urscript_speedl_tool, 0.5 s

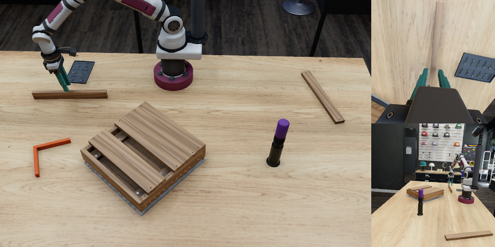R -490 1011 1124, 12 99 0, -1 0 100, 26. Camera 1080, -1 74 67, 100 1 0

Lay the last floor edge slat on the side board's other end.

speedl(in_tool([0.005, 0.004, 0.054, 0.00, 0.00, 0.00]), a=5)
rq_move(171)
